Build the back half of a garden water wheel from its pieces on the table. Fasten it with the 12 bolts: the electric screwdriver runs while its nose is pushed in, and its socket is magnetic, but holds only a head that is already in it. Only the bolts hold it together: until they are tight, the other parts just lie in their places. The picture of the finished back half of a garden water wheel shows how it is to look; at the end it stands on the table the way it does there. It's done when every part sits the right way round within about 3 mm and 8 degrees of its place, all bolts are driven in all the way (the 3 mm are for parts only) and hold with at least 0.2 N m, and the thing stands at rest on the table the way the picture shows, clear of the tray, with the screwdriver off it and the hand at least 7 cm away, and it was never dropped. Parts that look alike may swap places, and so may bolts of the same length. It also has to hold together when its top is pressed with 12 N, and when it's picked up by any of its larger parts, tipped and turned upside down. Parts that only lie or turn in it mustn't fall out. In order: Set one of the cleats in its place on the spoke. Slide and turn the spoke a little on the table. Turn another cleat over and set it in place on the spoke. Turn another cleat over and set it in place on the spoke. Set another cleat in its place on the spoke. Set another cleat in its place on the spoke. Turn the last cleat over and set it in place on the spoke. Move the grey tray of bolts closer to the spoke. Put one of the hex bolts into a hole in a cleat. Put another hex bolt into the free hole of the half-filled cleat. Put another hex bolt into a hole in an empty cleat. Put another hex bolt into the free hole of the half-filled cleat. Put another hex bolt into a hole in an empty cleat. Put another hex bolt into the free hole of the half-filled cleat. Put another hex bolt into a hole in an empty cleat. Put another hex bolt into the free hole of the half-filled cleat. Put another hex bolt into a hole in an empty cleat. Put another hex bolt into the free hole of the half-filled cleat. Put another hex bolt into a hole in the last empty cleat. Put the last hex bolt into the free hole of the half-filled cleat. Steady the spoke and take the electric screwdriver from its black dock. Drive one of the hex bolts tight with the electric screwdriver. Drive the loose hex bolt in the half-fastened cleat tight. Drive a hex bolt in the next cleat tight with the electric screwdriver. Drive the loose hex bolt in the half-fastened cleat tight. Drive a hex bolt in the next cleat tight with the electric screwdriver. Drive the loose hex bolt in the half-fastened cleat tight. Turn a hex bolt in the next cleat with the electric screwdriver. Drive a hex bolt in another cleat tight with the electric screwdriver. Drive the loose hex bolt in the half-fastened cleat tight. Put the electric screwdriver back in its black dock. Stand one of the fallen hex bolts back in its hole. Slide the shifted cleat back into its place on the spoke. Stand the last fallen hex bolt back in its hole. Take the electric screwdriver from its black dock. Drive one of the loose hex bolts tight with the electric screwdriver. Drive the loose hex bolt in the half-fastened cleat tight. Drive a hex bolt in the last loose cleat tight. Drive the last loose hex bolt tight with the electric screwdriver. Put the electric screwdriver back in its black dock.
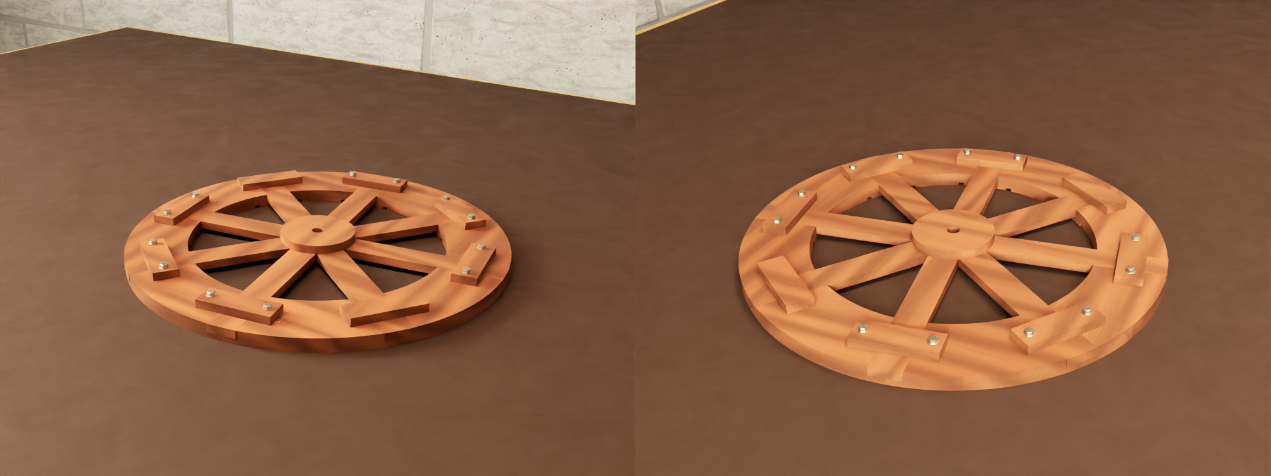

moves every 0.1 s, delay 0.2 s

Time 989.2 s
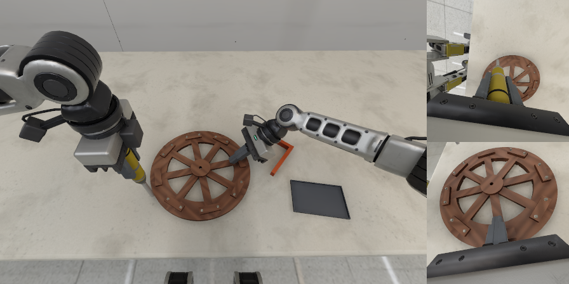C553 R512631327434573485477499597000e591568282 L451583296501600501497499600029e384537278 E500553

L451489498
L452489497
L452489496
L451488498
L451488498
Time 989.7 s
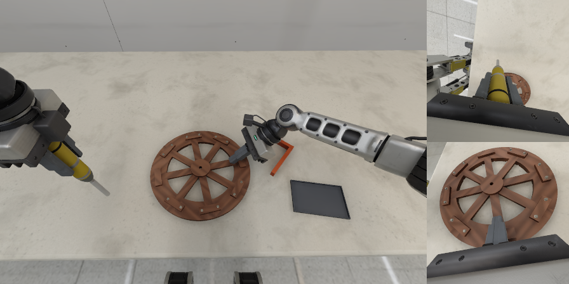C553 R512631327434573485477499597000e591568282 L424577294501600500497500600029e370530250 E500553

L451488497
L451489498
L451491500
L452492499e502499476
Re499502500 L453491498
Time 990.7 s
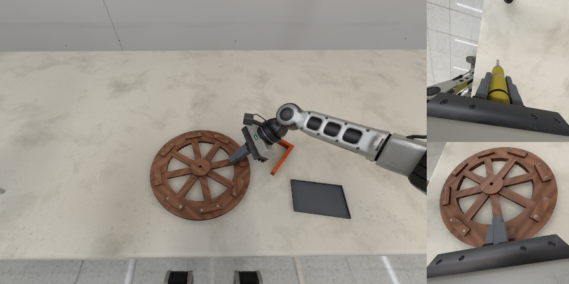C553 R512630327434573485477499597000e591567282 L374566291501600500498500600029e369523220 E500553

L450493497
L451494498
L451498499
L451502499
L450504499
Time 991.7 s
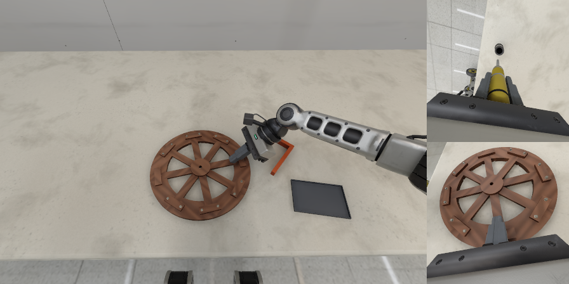C553 R512630327434574485477499597000e592567282 L322567287501600500497500600029e368526234 E500553

L493503502
L498501502
L500500502
hold
hold
hold
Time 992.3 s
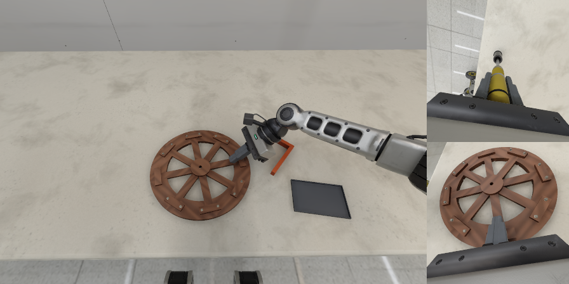C553 R512630327434573485477499597000e592567282 L317568287500600500497500600029e368527238 E500553

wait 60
L500500501
L500502501
L500507500
L500514500
L500521500
L500527500
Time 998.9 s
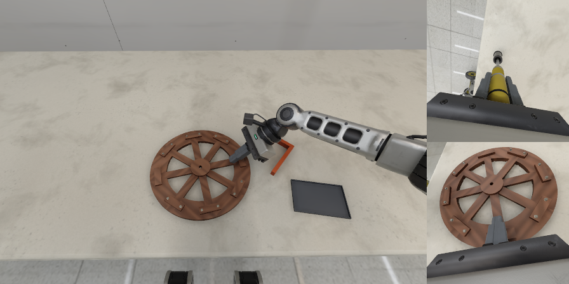C553 R512630327434573485477499597000e592567282 L317573287500600500498500600029e368527237 E500553

L500529500
L500529501
L500527501
L500524501
L499518501
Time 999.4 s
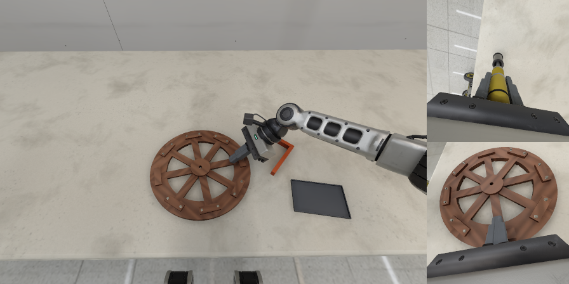C553 R512630327434573485477499597000e592567282 L317588287500600500497500600029e368528236 E500553

L500512501
L500509500
L501507500
L500505501
L500504501
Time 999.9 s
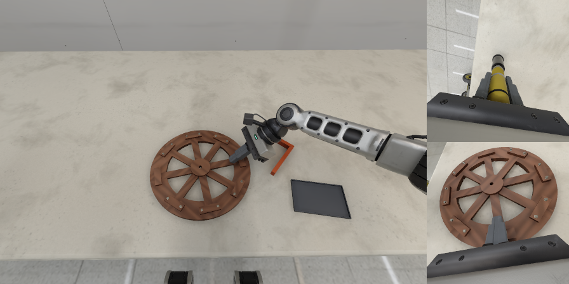C553 R512630327434573485477499597000e592567282 L317595287501600501497499600029e368529237 E500553

hold
hold
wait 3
L499502500500500501522
R502510497
R501509497 L500501501
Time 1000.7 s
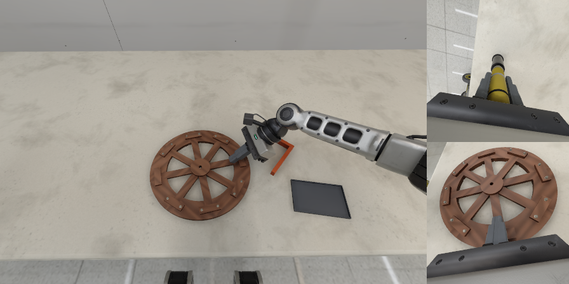C553 R512630327434573485477499597000e591567282 L316596286500600501497499600051e368529237 E500553

R501507497 L500497502
R501504498 L500492502
R501501498 L500484501
R501496498499500499514 L501475501
R502490498500500500506 L501466501
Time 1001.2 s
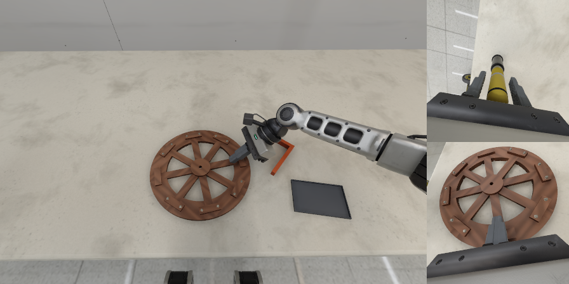C553 R512630326435574485477500597000e592567282 L316591287500600501498499600051e368528236 E500553

R505484500500500500509 L501462500
R511480502 L502460500
R515476504500500500516 L502462500
R520474506 L502472500
R525474506500500500516 L500484500
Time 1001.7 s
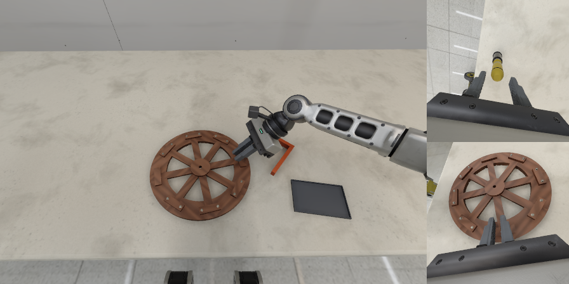C553 R517621327435574485478500597028e597562281 L317572287500600501497499600051e368526235 E500553

R527473507 L499493501
R527474507500500500512e514483496
R525477506
R522480505500499500504
R515486504
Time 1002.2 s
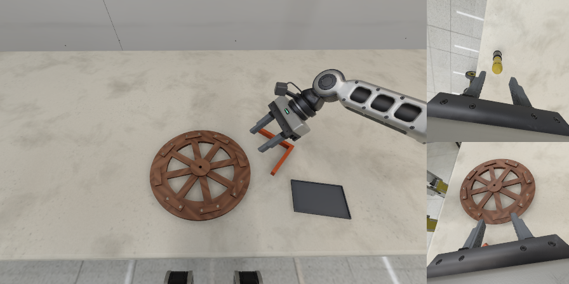C553 R532606331435574486478499597060e605554278 L317567287500600501497499600051e368526237 E500553

R508492502
R503496501
hold
hold
R500501500
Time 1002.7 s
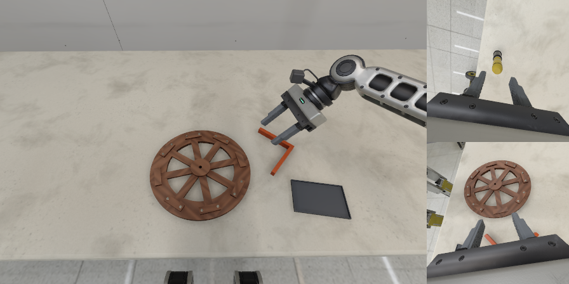C553 R536602332435574485477500597060e607552278 L317568287500600501497499600051e368526237 E500553

hold
hold
hold
hold
hold
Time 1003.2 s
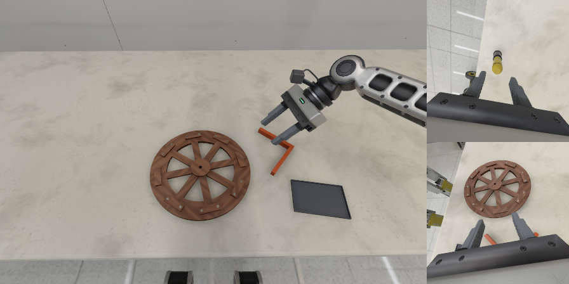C553 R536602332435574485477500597060e606552278 L317568287500600501497499600051e368526237 E500553

hold
hold
hold
hold
hold
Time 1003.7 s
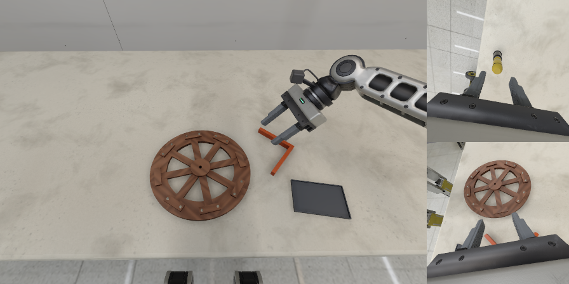C553 R536602332435574485477500597060e606552278 L317568287500600501497499600051e368526237 E500553

done
